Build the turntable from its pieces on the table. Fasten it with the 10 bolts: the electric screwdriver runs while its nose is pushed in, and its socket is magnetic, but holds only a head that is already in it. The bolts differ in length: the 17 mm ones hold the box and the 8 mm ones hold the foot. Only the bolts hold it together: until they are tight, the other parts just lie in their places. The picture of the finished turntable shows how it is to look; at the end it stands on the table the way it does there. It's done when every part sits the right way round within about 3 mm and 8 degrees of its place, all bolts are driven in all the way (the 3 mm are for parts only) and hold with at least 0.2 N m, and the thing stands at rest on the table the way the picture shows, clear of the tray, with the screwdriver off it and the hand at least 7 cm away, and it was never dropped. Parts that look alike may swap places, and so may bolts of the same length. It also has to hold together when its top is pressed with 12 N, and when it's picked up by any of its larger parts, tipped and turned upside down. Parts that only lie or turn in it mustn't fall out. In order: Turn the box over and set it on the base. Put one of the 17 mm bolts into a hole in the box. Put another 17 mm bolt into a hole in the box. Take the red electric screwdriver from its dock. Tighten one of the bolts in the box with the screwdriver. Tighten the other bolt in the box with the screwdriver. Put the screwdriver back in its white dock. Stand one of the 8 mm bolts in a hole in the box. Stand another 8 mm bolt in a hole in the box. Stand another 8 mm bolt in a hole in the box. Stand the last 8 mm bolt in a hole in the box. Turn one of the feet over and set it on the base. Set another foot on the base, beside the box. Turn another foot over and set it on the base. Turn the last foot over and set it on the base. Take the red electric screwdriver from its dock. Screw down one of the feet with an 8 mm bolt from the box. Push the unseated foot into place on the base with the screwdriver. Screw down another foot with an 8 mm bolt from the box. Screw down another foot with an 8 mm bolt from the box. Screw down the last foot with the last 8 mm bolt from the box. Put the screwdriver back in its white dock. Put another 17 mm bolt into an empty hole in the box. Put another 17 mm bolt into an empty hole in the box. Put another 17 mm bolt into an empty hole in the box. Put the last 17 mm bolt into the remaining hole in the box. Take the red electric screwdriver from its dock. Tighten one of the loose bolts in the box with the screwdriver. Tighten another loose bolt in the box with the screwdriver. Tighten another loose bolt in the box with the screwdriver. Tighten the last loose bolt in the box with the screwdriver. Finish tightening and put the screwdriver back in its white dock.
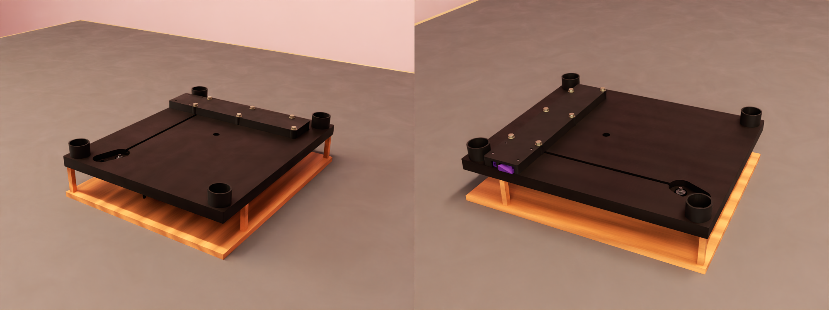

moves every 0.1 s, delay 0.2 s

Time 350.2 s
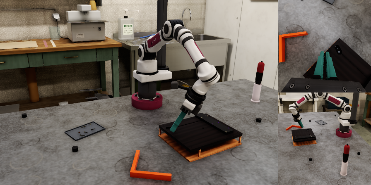C520 R535616463456589513533503594006

R530497507500469511500
R530497509499470511500
R529497509498470511500
R528497510497470511500
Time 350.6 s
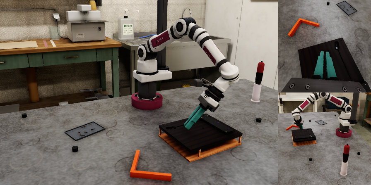C520 R549615467441580489485503599006

R528497511495470511500
R528497512493470511500
R528497512492470510500
R527497513491471509500
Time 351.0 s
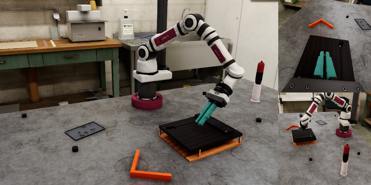C520 R561614473441568456442502581006

R526497514489471508500
R526497515487471507500
R526497515487471506500
R524498515487473505500
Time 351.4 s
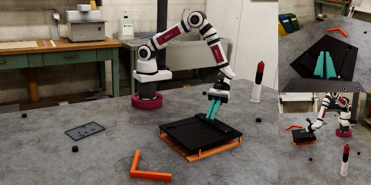C520 R572613479461551423412502547006

R521500514488476503500
R515504510491482502500
R509506505494489501500
R504507502497495500500
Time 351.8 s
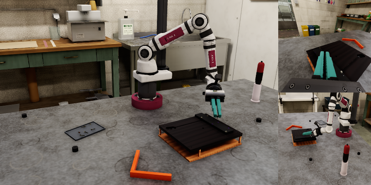C520 R581613486491533406400502510006

R501506500
hold
R499501500500500501500
hold
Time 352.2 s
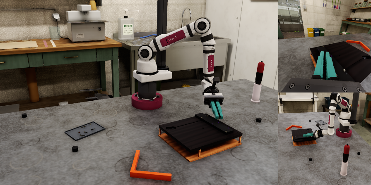C520 R583616487498529404400502503006

hold
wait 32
R500502499
R500504499500499500500
R500504499
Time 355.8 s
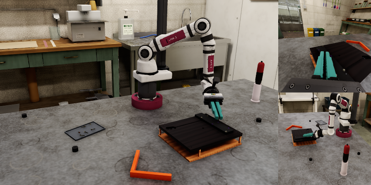C520 R583616487498529404400501503006

hold
hold
hold
hold
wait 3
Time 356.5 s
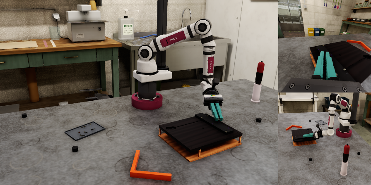C520 R583617486499529404400501502006

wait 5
R500500500501499500500
R500500500502499500500
hold
hold
hold
hold
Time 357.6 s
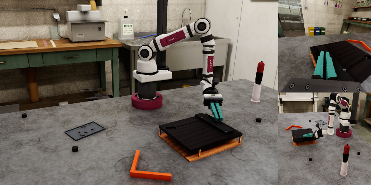C520 R583617486499530405400501501006

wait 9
R500501500
hold
R500501500
R500501500
R500501500
R500501500
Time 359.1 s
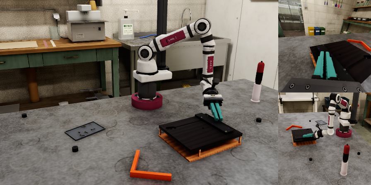C520 R583618486499530405400501501006

R500501500
R500501500
R500501500
R500502500
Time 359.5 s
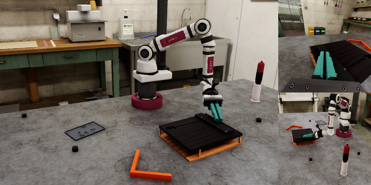C520 R583618486499530405400501501006

hold
hold
hold
hold
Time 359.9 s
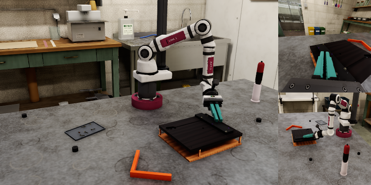C520 R583619486499530405400501501006

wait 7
R500500500500500500514
R500500500500500500506
hold
hold
R500499500
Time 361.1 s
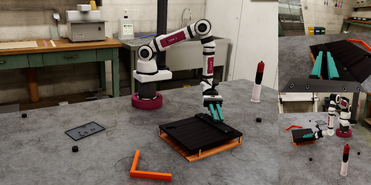C520 R583619486499530405400501501013

R500497500
R500495500
R500492500
R500491500
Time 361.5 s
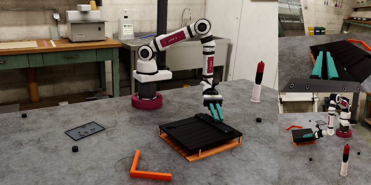C520 R583618486499530405400501501012

R500492500
R500494500
hold
R500499500
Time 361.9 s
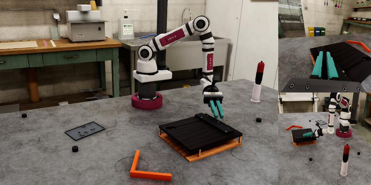C520 R583614486499531405400501501012

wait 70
R499500499500501500504
R495501497501505500500
R490501494502511499500
R483501491504519499500
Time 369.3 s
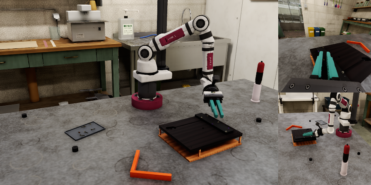C520 R582614486499530405400501501012

R477502488506526499500
R474502487506530498500
R472503487506532497500
R471503488506532496500
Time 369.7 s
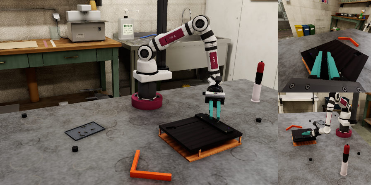C520 R576614482474536410404501528016

R471503489506532495500
R470503490505533495500
R470503491504532495505
R470503492503532494500
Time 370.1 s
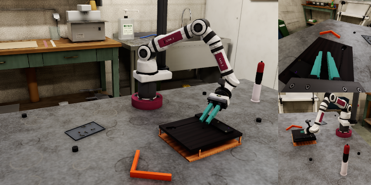C520 R564616476438546437429502570016

R470503493502532493500
R470503494501531493500
R470503494500531494500
R470503495500532494500
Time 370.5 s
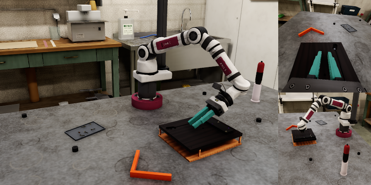C520 R551617472421556476472501596021

R470503496499532493500
R469502497498532493500
R469502498497532494500
R469502499496532495500
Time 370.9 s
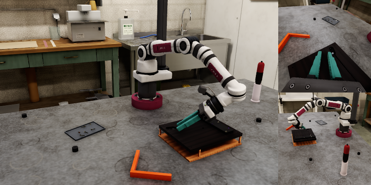C520 R538618469425564515521502598021

R470503500496531495500
R470503501495532495500
R471503502495532496505
R471503502494532496500
